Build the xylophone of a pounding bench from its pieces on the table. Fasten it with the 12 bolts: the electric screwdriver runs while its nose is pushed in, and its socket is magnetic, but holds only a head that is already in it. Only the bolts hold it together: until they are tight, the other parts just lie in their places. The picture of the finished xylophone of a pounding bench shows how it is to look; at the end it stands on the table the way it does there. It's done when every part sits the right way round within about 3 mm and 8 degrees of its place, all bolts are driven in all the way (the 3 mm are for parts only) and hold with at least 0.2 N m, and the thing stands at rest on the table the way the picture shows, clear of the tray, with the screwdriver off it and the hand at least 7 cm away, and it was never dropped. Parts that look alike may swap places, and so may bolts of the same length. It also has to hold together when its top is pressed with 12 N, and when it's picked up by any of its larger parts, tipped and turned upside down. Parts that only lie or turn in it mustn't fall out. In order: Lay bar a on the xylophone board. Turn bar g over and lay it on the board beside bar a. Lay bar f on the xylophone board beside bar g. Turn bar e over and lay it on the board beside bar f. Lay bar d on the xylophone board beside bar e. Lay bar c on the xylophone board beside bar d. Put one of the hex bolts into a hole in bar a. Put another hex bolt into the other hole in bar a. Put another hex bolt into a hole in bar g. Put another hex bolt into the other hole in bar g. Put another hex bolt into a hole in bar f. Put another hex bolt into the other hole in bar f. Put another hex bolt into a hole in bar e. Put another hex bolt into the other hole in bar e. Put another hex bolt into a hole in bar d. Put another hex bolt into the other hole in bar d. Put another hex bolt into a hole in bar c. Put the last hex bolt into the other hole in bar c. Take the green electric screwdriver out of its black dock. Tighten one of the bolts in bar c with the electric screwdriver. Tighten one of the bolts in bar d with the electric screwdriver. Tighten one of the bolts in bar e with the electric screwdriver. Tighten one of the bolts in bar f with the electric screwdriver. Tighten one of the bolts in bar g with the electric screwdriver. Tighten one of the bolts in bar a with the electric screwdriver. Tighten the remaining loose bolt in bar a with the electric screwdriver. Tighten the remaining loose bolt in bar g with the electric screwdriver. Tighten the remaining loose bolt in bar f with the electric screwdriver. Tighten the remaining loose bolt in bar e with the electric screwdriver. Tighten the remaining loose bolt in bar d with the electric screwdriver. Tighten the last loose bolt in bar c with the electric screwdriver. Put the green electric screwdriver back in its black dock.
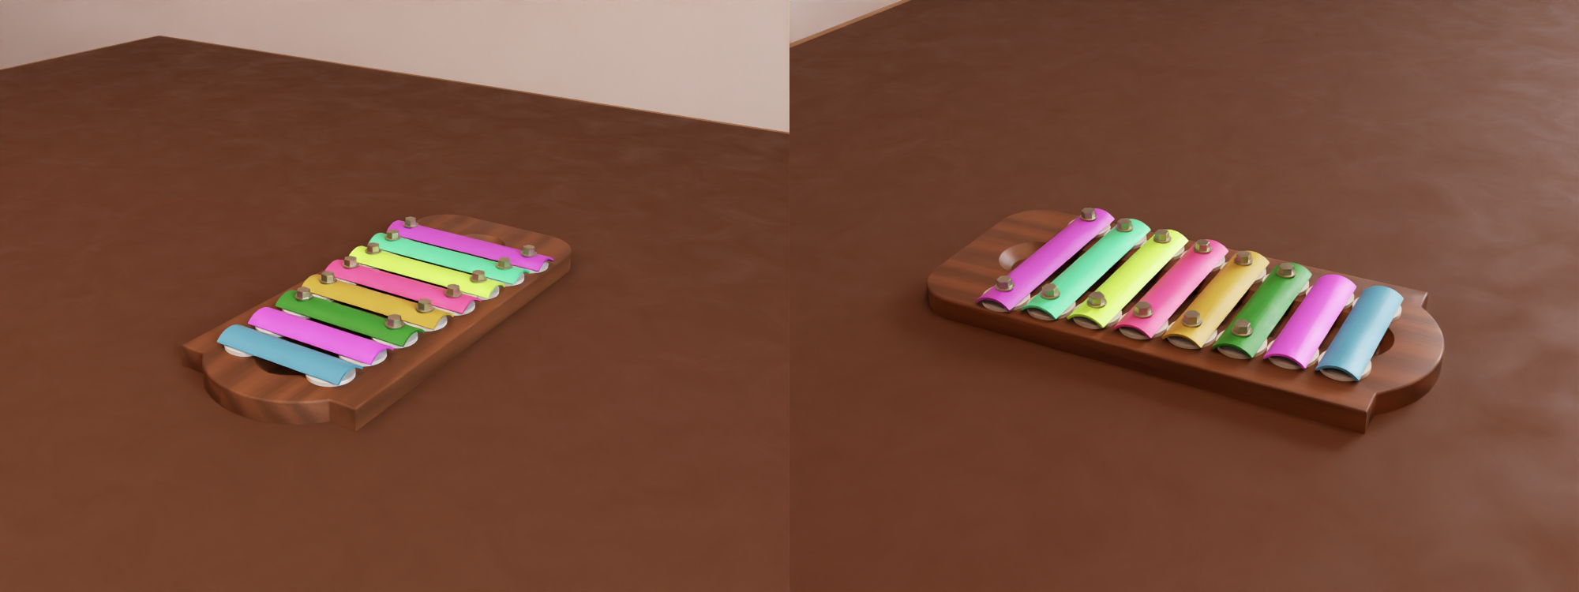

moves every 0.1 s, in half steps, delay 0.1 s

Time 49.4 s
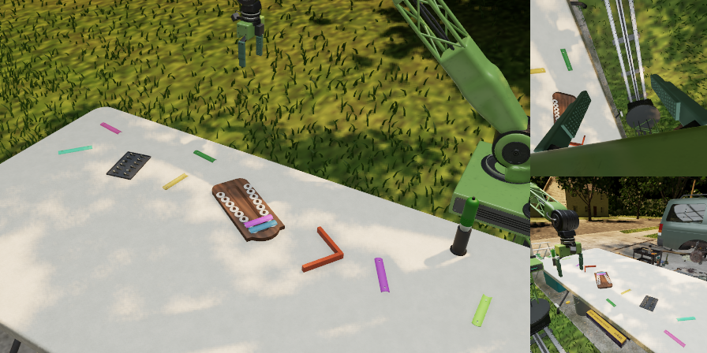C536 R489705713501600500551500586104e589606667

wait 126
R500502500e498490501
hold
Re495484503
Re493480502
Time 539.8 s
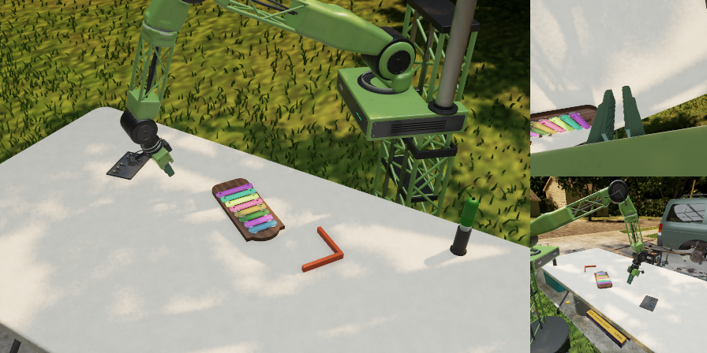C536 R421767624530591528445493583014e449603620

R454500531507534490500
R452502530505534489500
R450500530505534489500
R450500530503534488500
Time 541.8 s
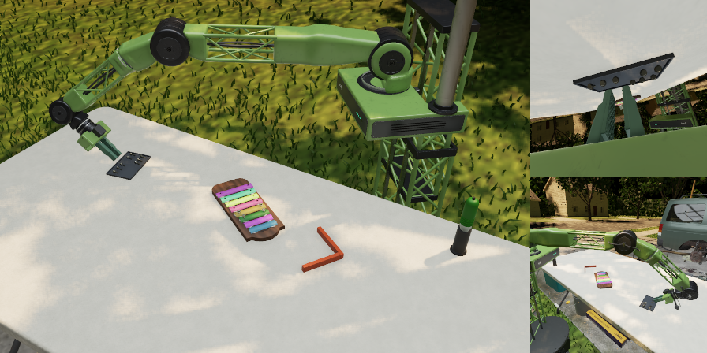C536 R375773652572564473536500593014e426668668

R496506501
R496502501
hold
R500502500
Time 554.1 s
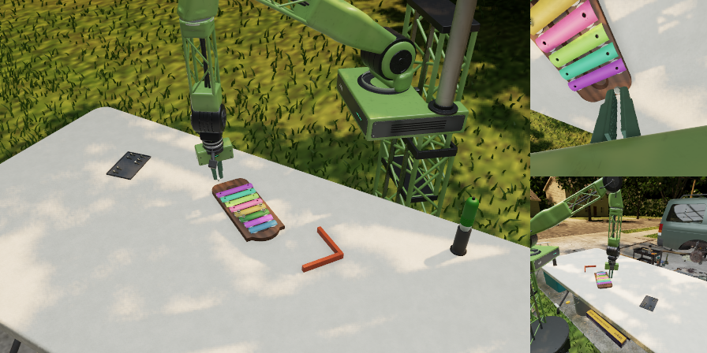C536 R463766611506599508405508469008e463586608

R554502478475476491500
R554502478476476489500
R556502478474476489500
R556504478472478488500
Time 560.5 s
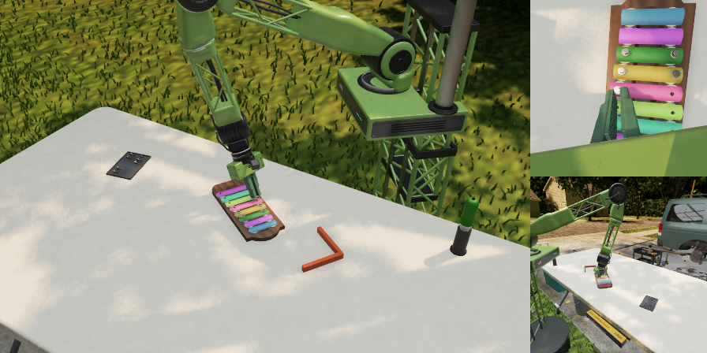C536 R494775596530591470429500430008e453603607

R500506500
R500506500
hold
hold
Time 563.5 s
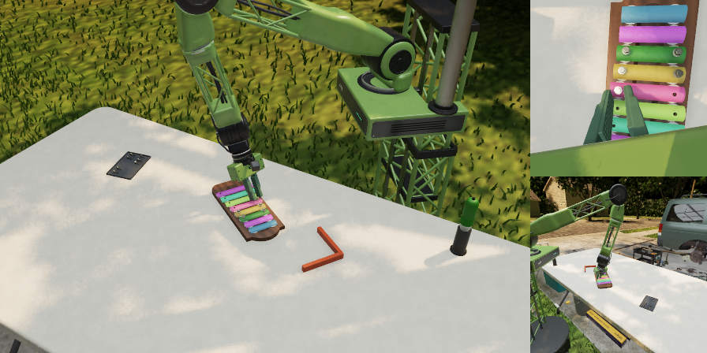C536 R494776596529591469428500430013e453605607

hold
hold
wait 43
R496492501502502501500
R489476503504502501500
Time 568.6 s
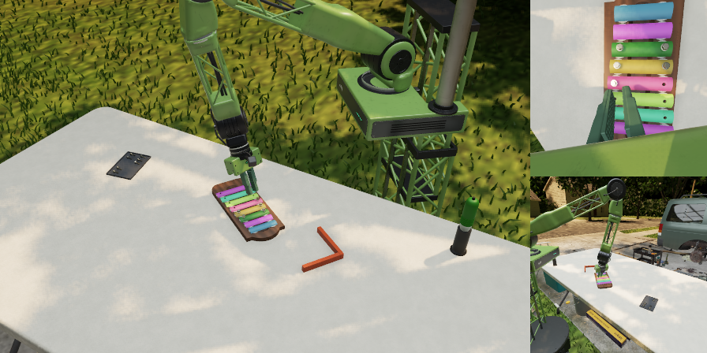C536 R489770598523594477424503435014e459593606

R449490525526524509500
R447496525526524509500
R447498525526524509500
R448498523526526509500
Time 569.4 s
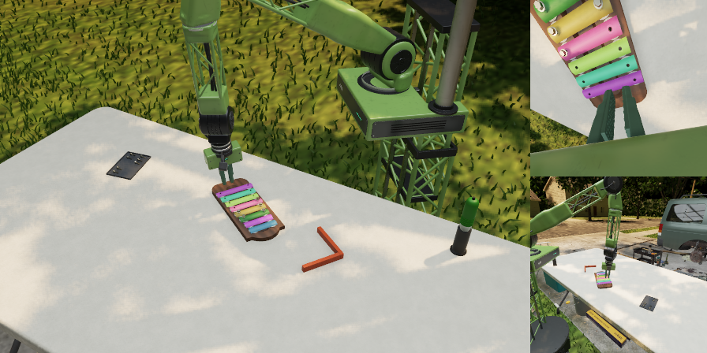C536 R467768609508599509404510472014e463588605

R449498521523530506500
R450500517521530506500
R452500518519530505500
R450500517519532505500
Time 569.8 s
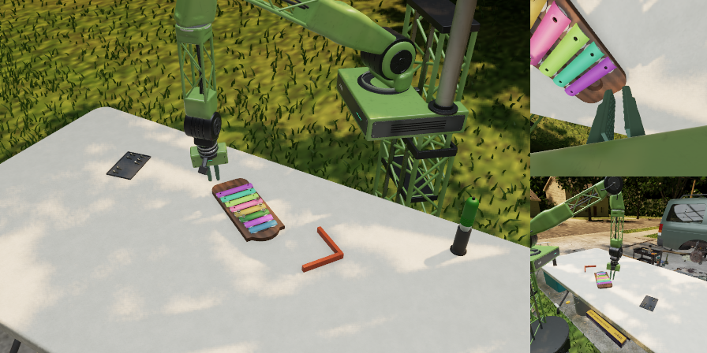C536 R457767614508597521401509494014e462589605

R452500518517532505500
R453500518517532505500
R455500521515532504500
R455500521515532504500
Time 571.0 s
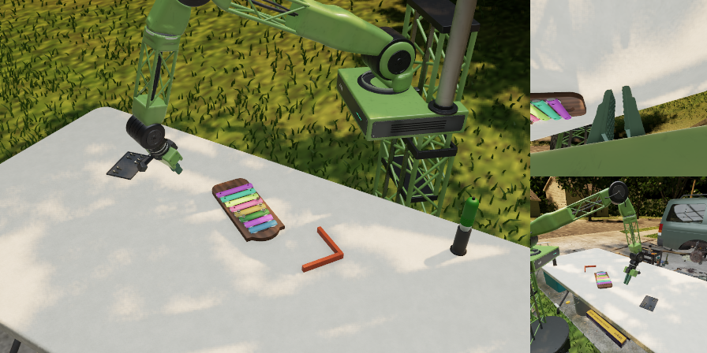C536 R426767628531587539428495569014e449605617

R456498517507534498500
R456500517507534498500
R456500517505536495500
R456502515504536495500
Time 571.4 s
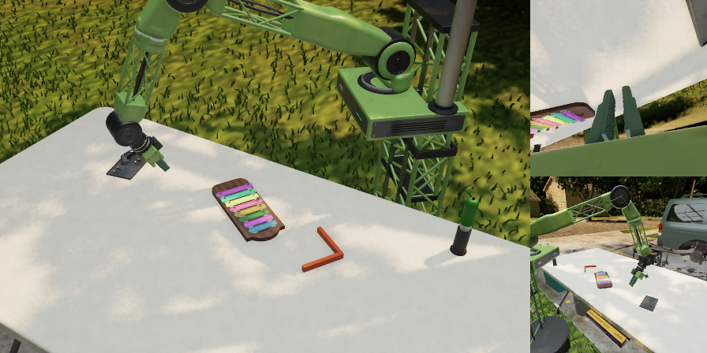C536 R417766632542584534449492586014e443612625

R456500517504536495500
R454500516504536495500
R454500516502536492500
R454498516500534492500
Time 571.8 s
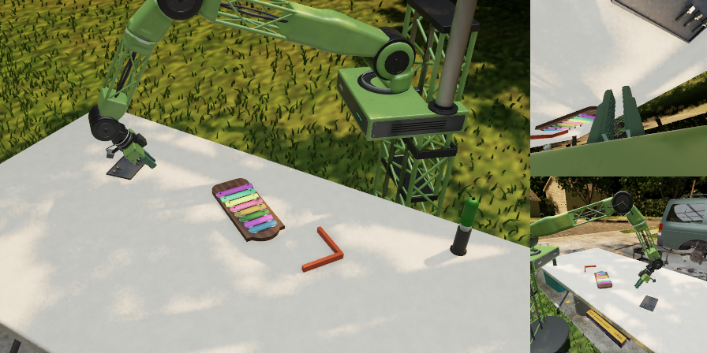C536 R407766635554581522474491596014e438621635

R455500514500534492500
R453500514498536491500
R452502516497536489500
R450500522495534488500
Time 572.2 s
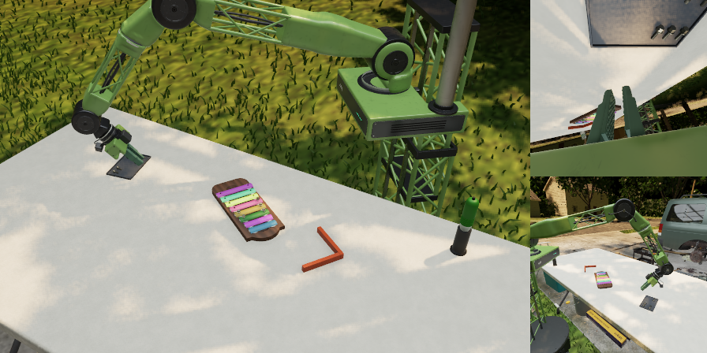C536 R397765638564577505501493600014e433632646

R447502521493534488500
R445502520493534488500
R445510518491532487500
R450516515489528487500
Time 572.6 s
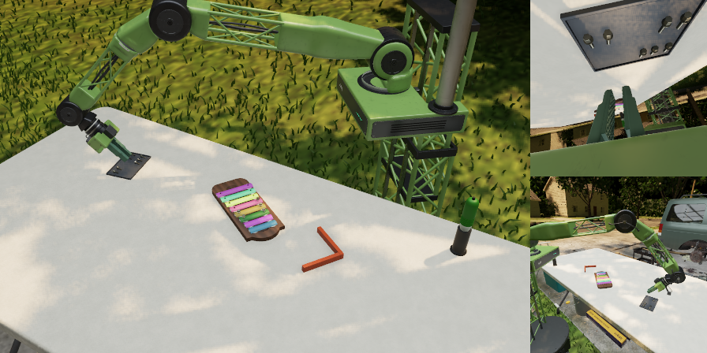C536 R385765642569570485526496597014e428649658

R456520515491522489500
R465520513491516493500
R472520511495510496500
R479518509
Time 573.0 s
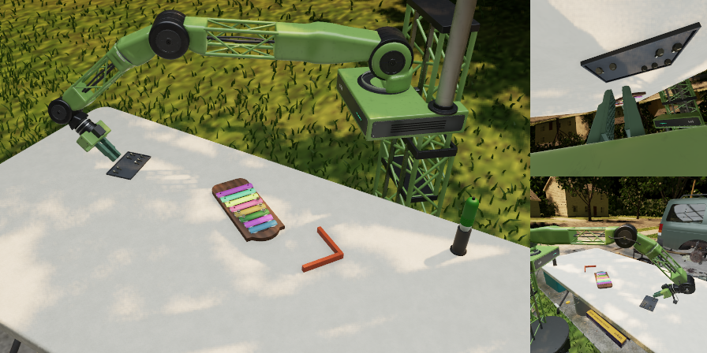C536 R376769646571564470540500592014e426665665

R487516503
R495512503
R497510503
R496506501
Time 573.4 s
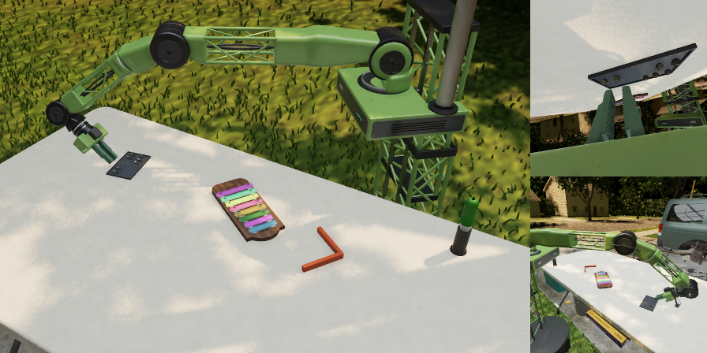C536 R373772647571564469540500592014e426671666

R496504499
R498504499
hold
hold
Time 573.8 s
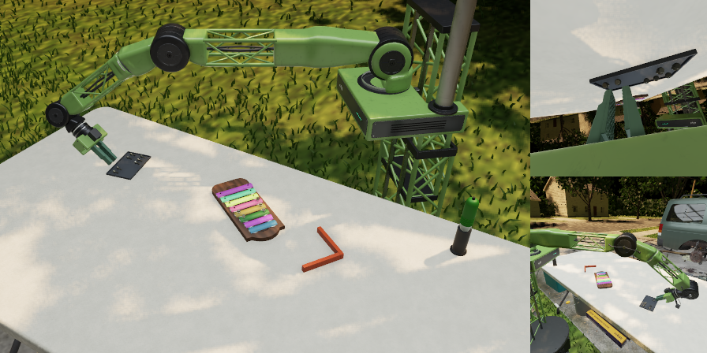C536 R373773647571564469540500592014e426672666

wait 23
R504502499500498500500
R514504495500496500500
R516508494500494500500
R514510494
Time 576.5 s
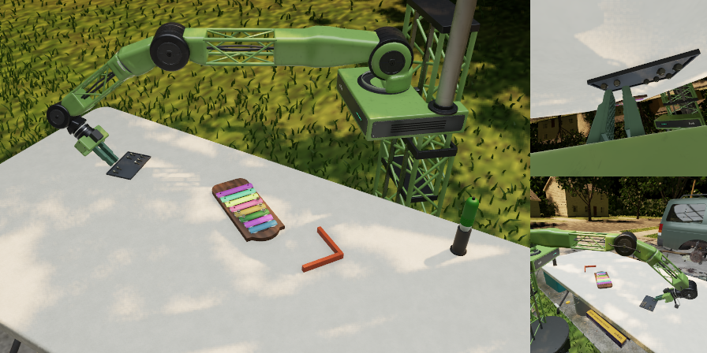C536 R375774646571564471538500593014e426671665

R512512495500498500500
R507510498500498500500
R504508499
R502508499
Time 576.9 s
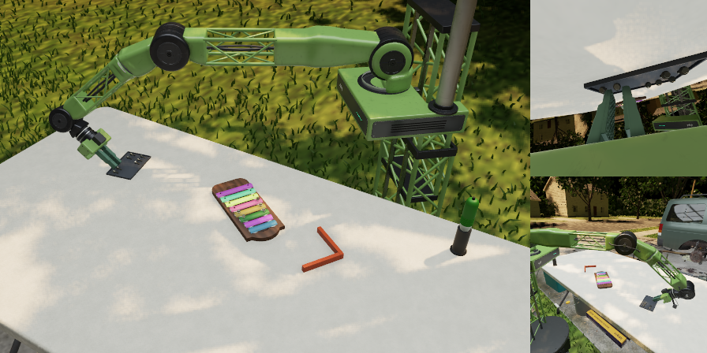C536 R377777645572563472537500593014e426671664

hold
R500502500
hold
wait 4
R500500500500500500486
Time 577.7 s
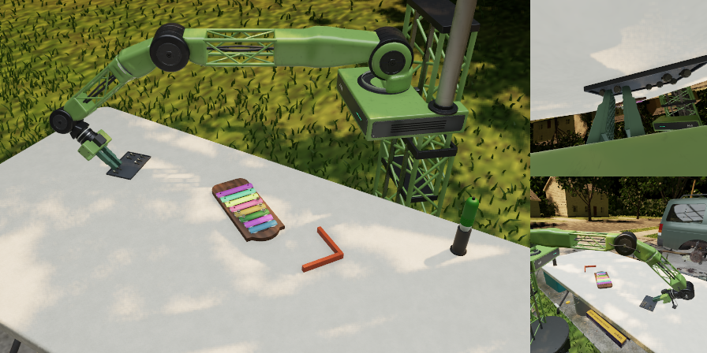C536 R377777645572564472537500593014e426671664

hold
hold
hold
hold
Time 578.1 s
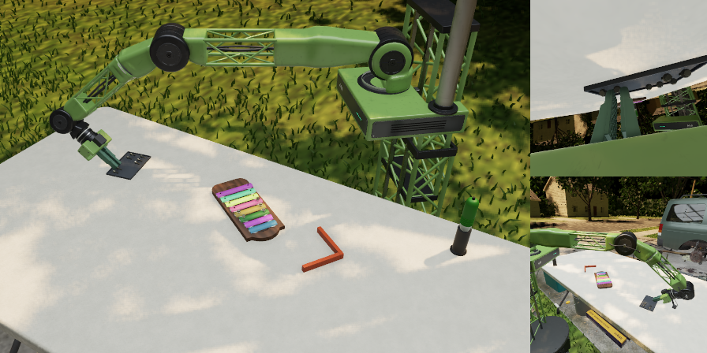C536 R377777645572564472537500593008e426671664

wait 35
R505486497501498502500
R509472496503496503500
R519466493506490508500
R528478489511480511500
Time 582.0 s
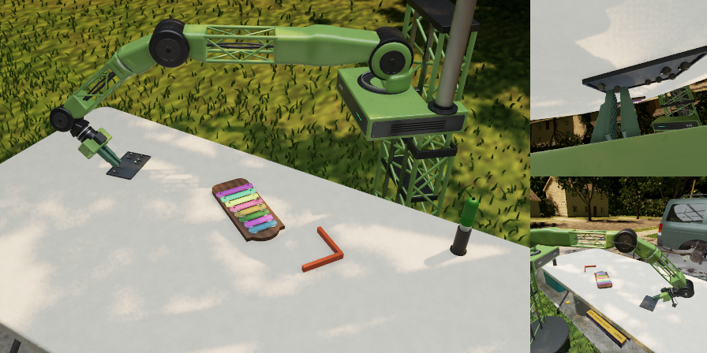C536 R379773645571565475534499594008e427661661

R538482482515472514500
R544488477512470516500
R546494477510468515500
R546496477510466515500
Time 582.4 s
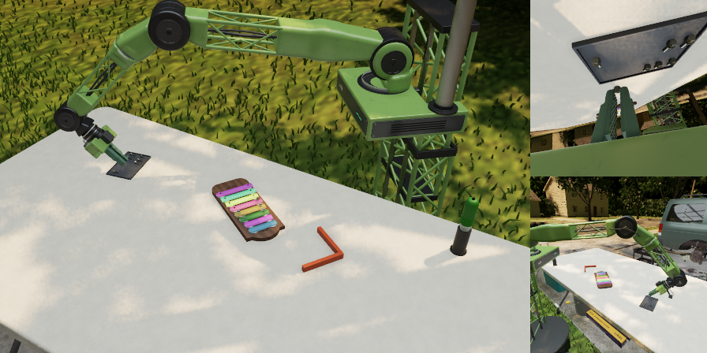C536 R387770641567574495515493599008e430643649

R542498476508464515500
R541496480506464514500
R539498480505466514500
R539500478503466511500
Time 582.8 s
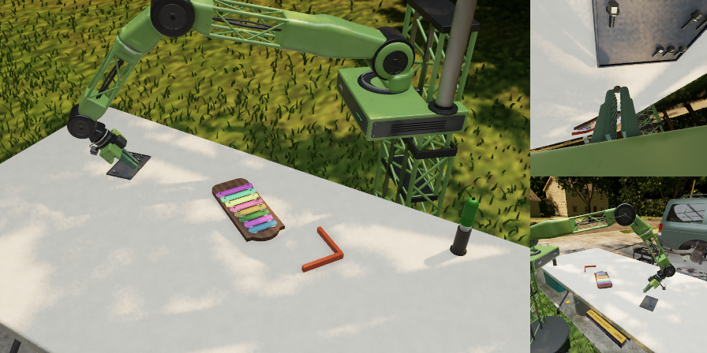C536 R396770636557581516490488599008e435629637

R539500480501464511500
R538498482501464511500
R540498482499464510500
R539500478498464508500
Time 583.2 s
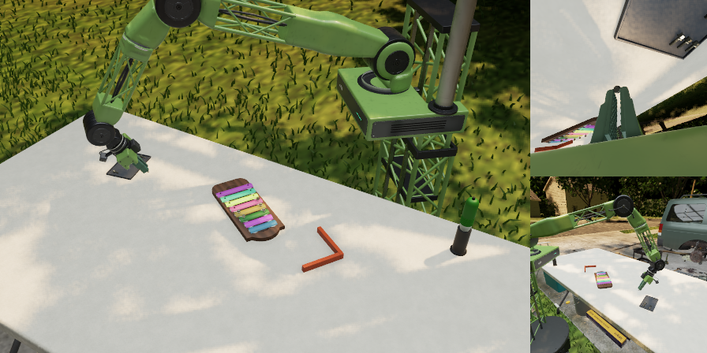C536 R405770632543585530464485592008e441618626

R541498478496464507500
R540496476496464507500
R541496478495464505500
R539498480493464504500
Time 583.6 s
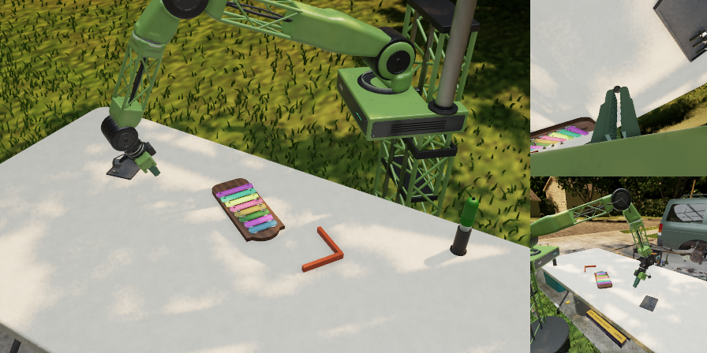C536 R412770628530588537444485581008e445611619

R539498480491464504500
R538498475491464504500
R538498475491466504500
R540498476489466501500
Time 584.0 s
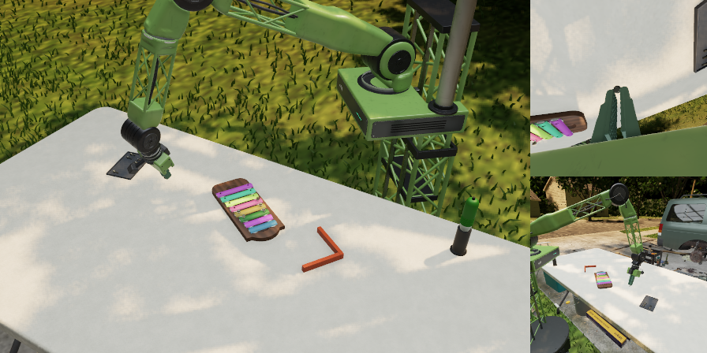C536 R421770622515591538421488561008e452602611

R540498476487466501500
R539500478485466500500
R542500476484466500500
R542498476484468500500
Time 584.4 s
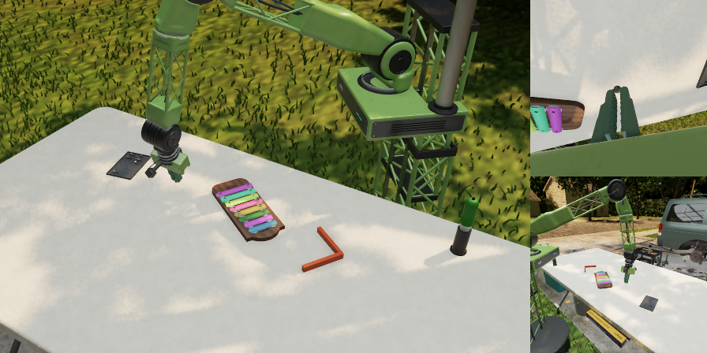C536 R430770616505595531408492539008e457596607

R542500476482468499500
R540502476482468497500
R540502474482468497500
R541500472480470499500
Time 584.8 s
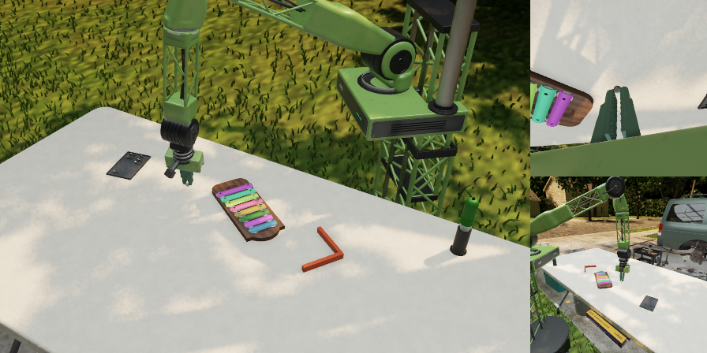C536 R439770610499598519401496515008e460593606

R538500475480472499500
R534500480480476497500
R536502483481478495500
R538502482481478495500
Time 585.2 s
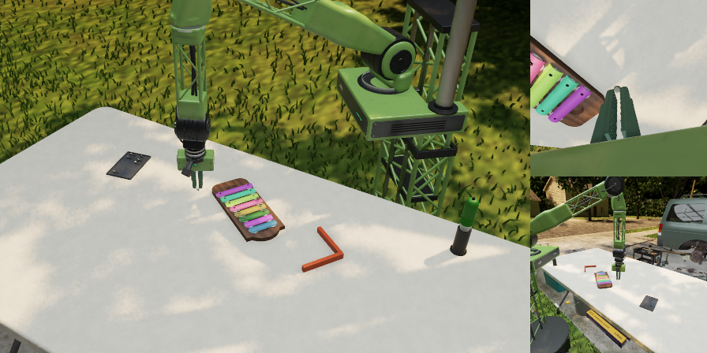C536 R447770604498600504400499495008e460590607

R537502479480478497500
R540500476478476496500
R549500474477474494500
R551500473475474493500
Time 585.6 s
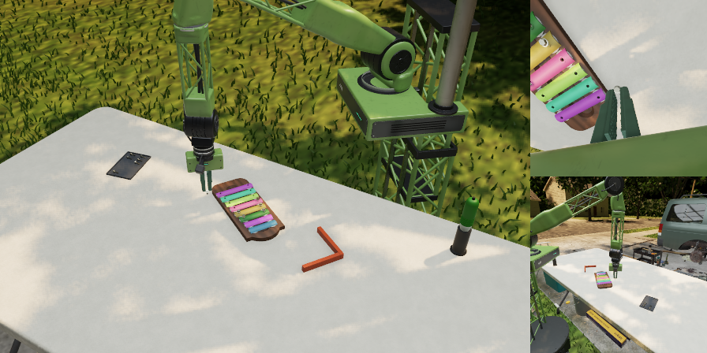C536 R455770599502599488403500477008e460591609

R551500473474476491500
R549500474472478490500
R546502475474478491500
R537502479477482492500
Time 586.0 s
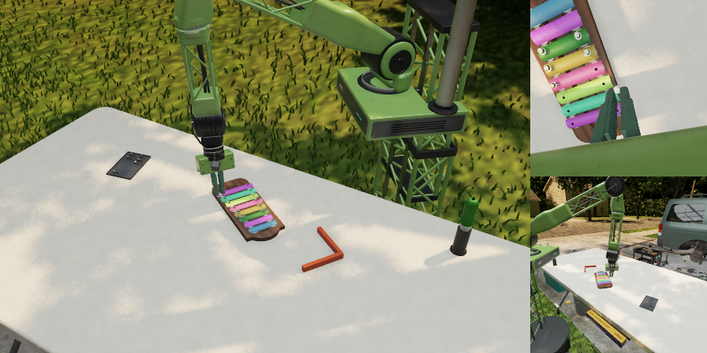C536 R466770592512595470409499459008e457594611

R528504483483486493500
R522504487488492497500
R518504488
R515504492
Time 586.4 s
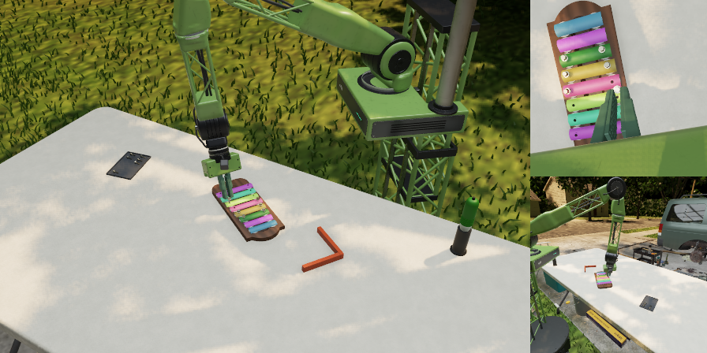C536 R472771588518591462413497451008e455597611

R510504494
R505502495
R503500497
R502500499
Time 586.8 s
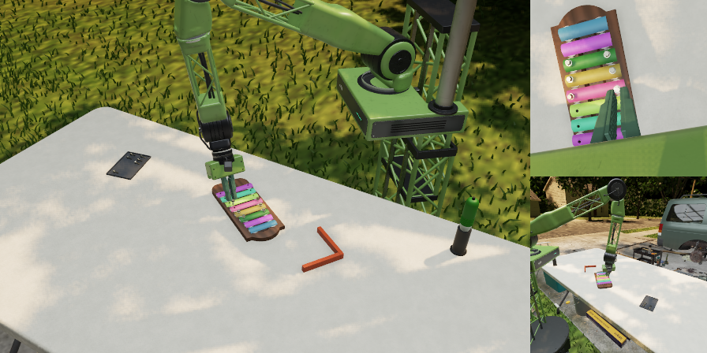C536 R474771587518590461413497452008e455598609

R502502499
hold
hold
hold
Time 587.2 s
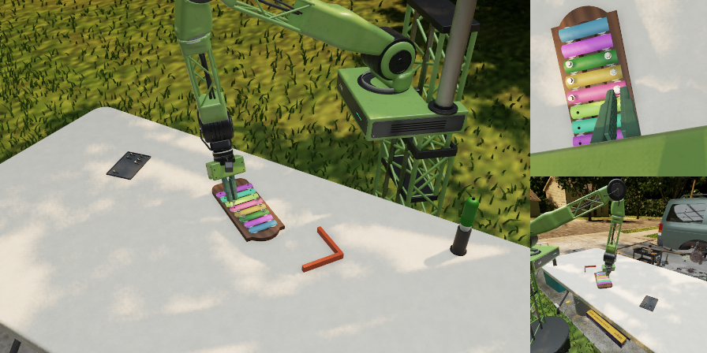C536 R475772587518590461413497452008e455598609

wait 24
R499504502
R501508502
R502510501
R500510500501500498500
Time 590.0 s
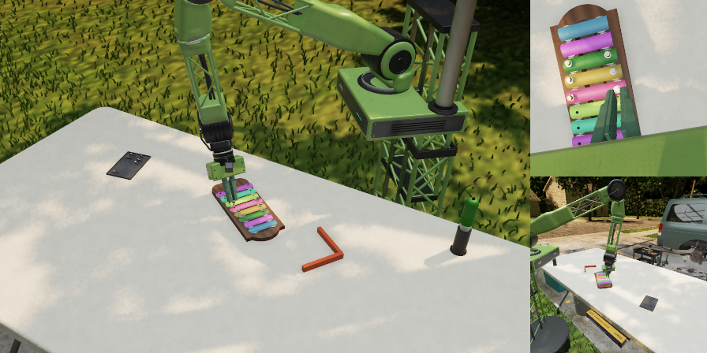C536 R475773587518590461413497452008e455599608

R500508500
R500506500
hold
R500504500
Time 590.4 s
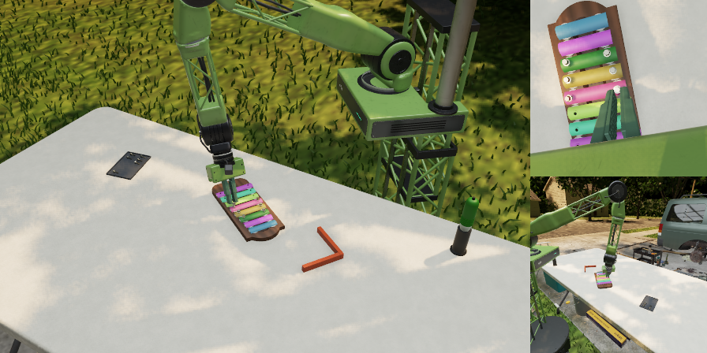C536 R475774587519590461413497452008e454601608

R498504499
hold
R499504498
hold
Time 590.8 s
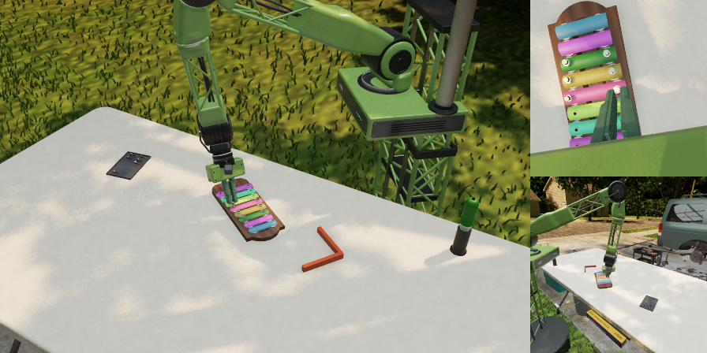C536 R475774587519590461413498451008e454601608

R501504498
R502504499
R504504499
R504504501
R501504502
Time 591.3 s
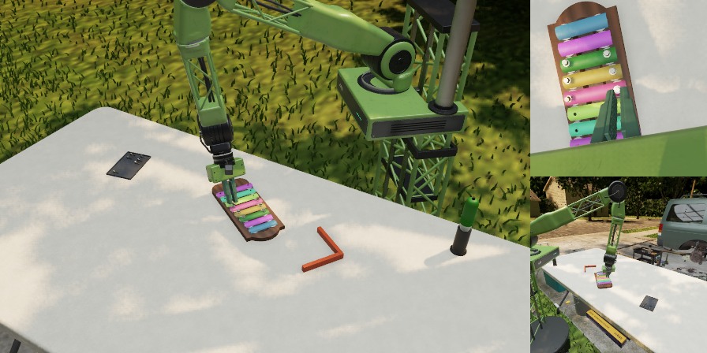C536 R475774587519590461413497452008e454601608

R498500501
R498498499
R499500496
R499502498
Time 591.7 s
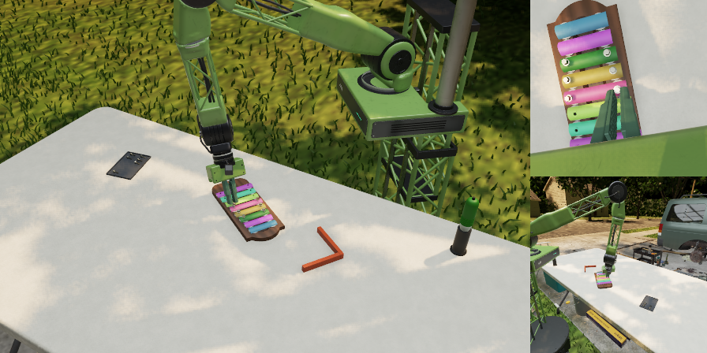C536 R475774587519590462413497452008e454601608

R500504500
R499504502
R500506500
R500506500
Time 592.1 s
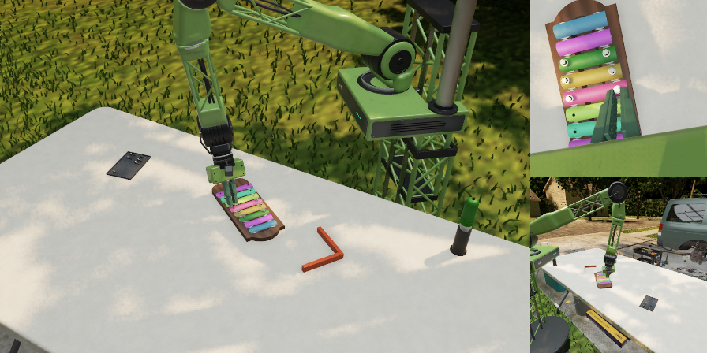C536 R475775587519590462413497452008e453602608

R500506500
R499504502
hold
hold
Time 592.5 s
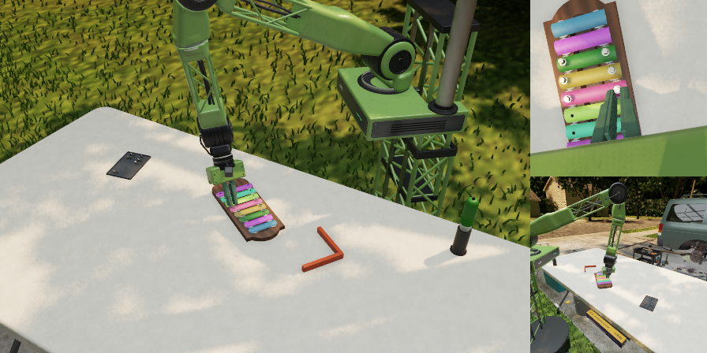C536 R475776587519590461413497452008e453603608

hold
hold
hold
hold
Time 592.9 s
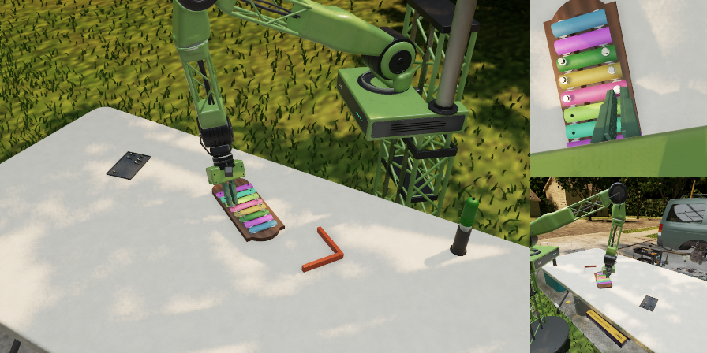C536 R475776587519590461413497452008e453603608

hold
hold
hold
hold
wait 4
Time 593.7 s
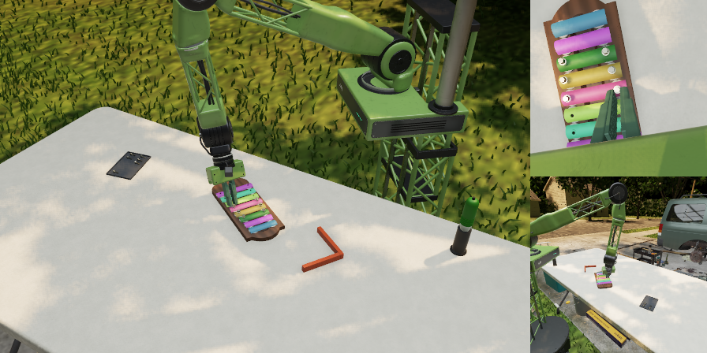C536 R475776587519590461413497452008e453603608

hold
hold
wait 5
R500504500500500500514
R500504500500500500506
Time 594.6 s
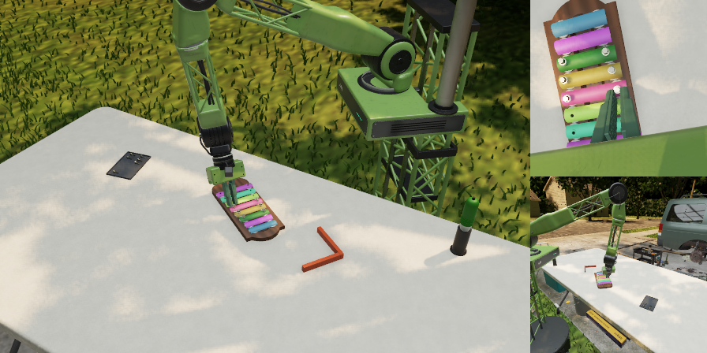C536 R475776587519590461413497452008e453603608

hold
hold
hold
hold
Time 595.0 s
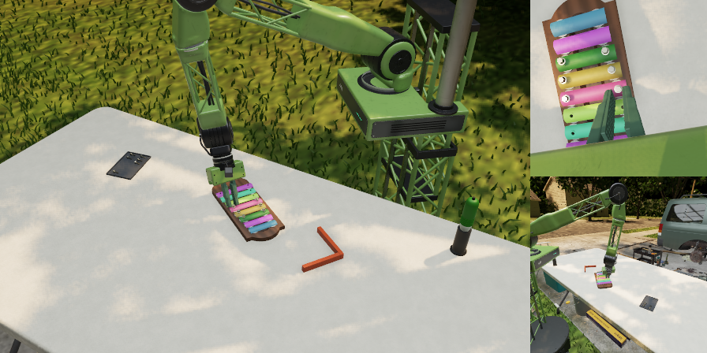C536 R475777587519590461413497452014e453603608

hold
hold
hold
hold
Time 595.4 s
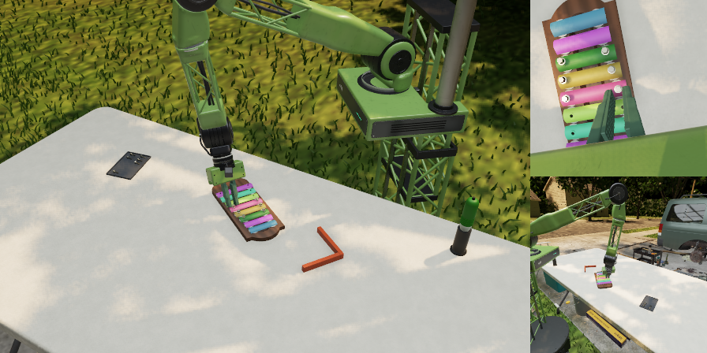C536 R475776587519590461413497452014e453603608

hold
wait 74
R495490503502500501500
R490476506505502504500
R486468513511506505500
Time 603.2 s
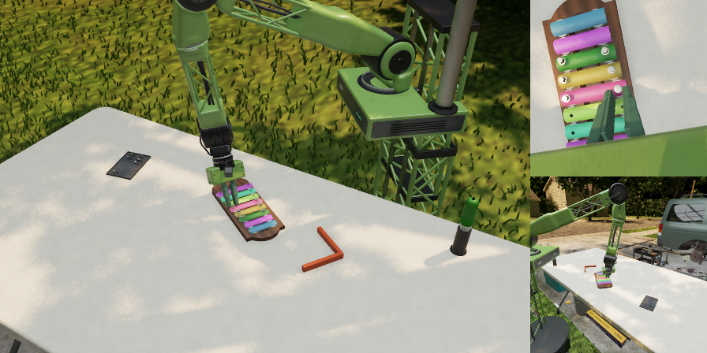C536 R474775587518591462412498452014e454600608

R480468521517512505500
R470474527523516506500
R464482532527520507500
R462490533529522508500
